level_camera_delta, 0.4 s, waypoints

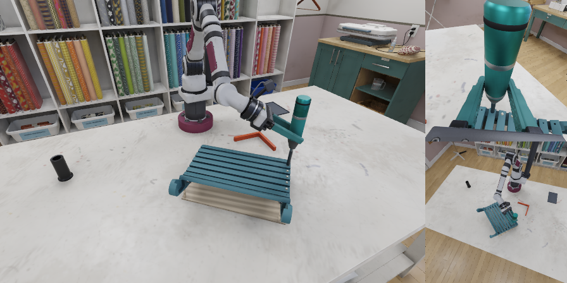R 245 353 555, 88 46 -13, -15 0 -99, 38. Camera 564, 0 56 83, 100 0 0

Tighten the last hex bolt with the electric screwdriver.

R500502500500500500462
